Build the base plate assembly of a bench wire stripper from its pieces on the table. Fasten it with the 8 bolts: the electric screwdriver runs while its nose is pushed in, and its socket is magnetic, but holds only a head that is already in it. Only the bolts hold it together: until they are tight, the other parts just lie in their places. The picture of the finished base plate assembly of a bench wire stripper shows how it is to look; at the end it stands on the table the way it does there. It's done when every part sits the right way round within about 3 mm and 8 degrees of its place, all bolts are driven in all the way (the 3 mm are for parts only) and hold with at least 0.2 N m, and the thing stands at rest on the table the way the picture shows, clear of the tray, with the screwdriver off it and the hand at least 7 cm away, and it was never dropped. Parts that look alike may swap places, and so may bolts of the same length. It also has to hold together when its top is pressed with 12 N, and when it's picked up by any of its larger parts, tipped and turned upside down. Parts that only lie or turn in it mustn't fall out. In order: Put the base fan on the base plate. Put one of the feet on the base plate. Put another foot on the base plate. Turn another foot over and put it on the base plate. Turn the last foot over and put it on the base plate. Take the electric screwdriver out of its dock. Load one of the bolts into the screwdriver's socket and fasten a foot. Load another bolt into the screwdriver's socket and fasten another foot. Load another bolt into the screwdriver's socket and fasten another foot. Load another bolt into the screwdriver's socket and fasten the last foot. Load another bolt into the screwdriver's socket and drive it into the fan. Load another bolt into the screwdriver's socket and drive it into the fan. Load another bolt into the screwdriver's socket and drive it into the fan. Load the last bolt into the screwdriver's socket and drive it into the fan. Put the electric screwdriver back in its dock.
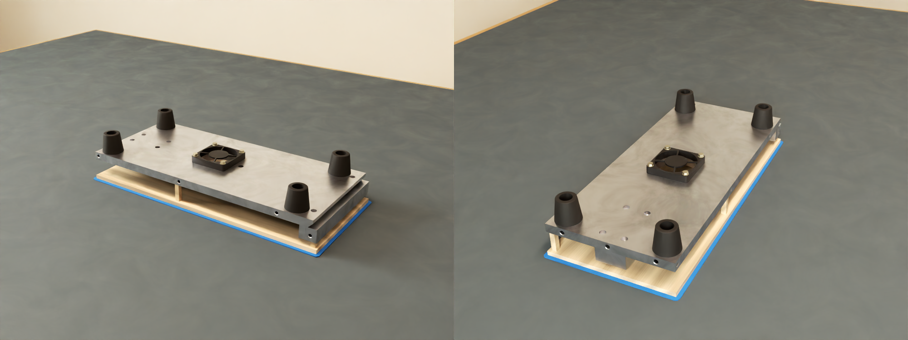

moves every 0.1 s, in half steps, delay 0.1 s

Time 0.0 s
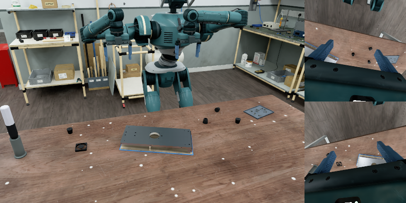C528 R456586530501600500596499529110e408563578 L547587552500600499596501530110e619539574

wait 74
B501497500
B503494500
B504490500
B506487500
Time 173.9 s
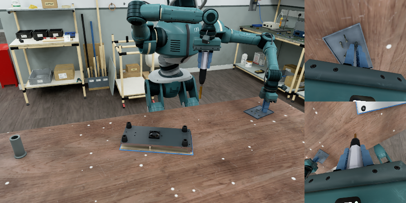C528 R559582492499600499400499506029e484525502 L663658529499600500496500400009e673573597

L500504500
L501504502
L501504502
L500504500
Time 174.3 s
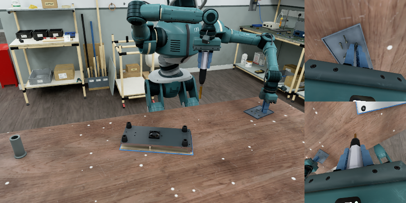C528 R559582492499600499400499506029e484525502 L663659529499600500496500400009e673574596

L500502500500500500497
hold
hold
hold
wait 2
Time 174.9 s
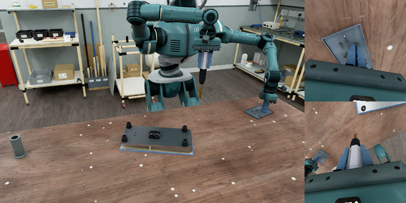C528 R559582492499600499400499506029e484525502 L663659529500600500496500400003e673574596

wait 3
Le494536514
hold
L501502504500500500497
hold
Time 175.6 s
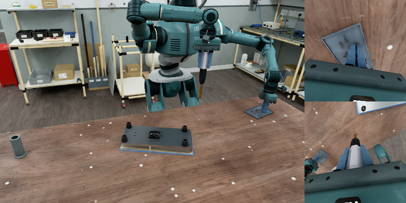C528 R559582492499600499400499506029e484524502 L663659529499600500496500400003e672578598

R514498504 L500484500500502500500
R532498507 L499466498501504502507
R550498511 L494456496499510504500
R559498515 L488458495500514506500
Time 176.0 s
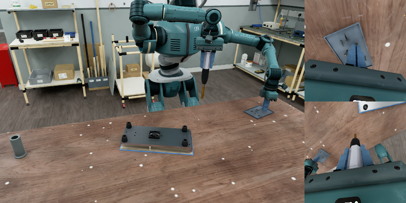C528 R563582493499600499400499506029e487524502 L662655529499600500494500400002e673577599

R555498514 L479466492497522511500
R539498511 L470478491497532516500
R521498506 L456486487497544522500
L443486480494554527500
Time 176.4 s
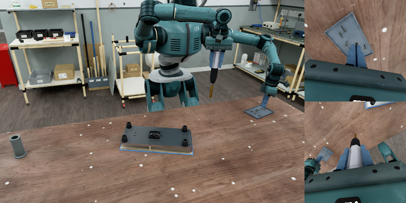C528 R573582496499600499400499506029e498524503 L659649528492600500479498402002e673576600

L431484476489564531500
L423484476484570535500
L416484474476574537500
L416486472472574538500
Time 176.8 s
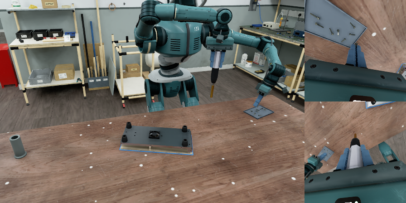C528 R574582496499600499400499506029e499524503 L645646522470595501440482422002e672578595

L419484471466570538500
L419480471460570540500
L421478469456568541500e489524466
Re501498504 L419480469454564540500
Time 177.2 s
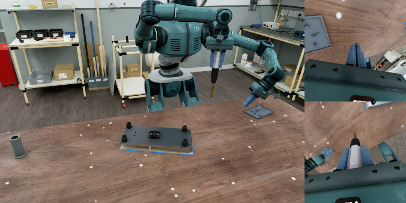C528 R574582496499600499400499506029e499524503 L627643515445584502420448469002e670583588

L419480469448560540500
L419480471441554540500
L419482471438550541500
L419482471436548542500
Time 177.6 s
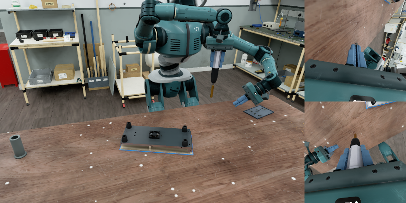C528 R574582496499600499400499506029e499524503 L607638508422563503442426533002e666590581

L420480473432542543500
L420476473427536542500
L424476474429530540500
L424476474429526540500
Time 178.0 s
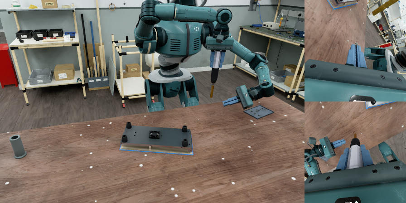C528 R574582496499600499400499506029e499524503 L590633502407538503479443580002e659601575

L434480477436518535500
L441482479441512532500
L457486482454508525500
L466488486462508520500
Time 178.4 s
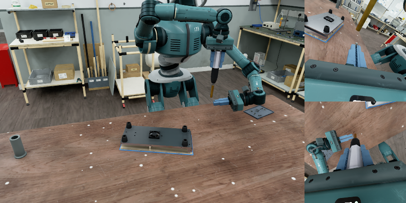C528 R574582496499600499400499506029e499524503 L578629498402518503499477597002e649611570

L476492491473506515500
L484496495482502508500
hold
L497498499498500501500
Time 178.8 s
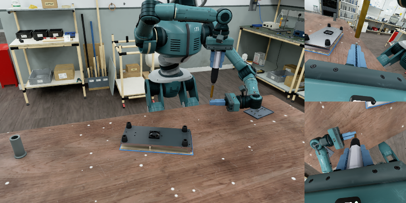C528 R574582496499600499400499506029e499524503 L573627496400507504504499600002e643615567

hold
hold
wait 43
R499502503
R497506505
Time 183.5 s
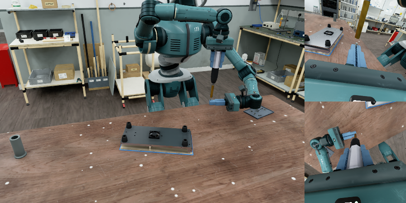C528 R574582496499600499400499506029e499524503 L572626495400507504504500600002e643616567

R497512505
R497516503
R498520501
R500520500
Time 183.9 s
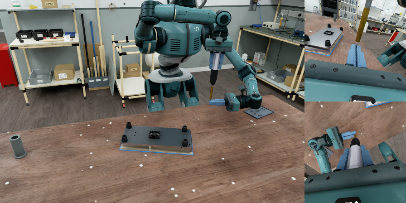C528 R573585497499600499400499506029e498525503 L572626495400507504504500600002e643616567

R500518500
R500516500
R500508500 L498492501499500503507
hold
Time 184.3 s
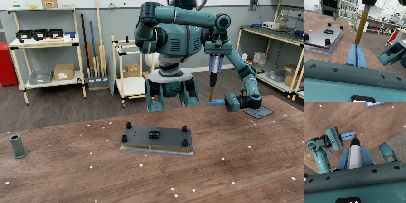C528 R573587497499600499400499506029e498526502 L572627495400508504504499600002e643616567

R501506502
R501508502500500500500
hold
hold
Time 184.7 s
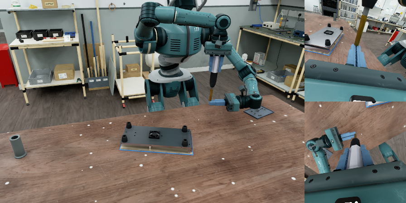C528 R573588497499600499400499506029e498526502 L572627496400507504504500600002e643616567

R498506501
R498508501 L499496498501500502507
hold
L500496500
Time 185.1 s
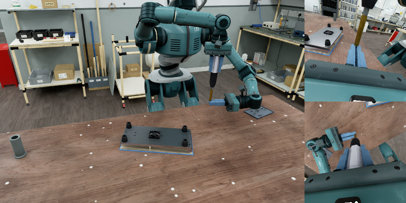C528 R573588497499600499400499506029e498526502 L572627496400507504504500600003e642616566

hold
hold
hold
hold
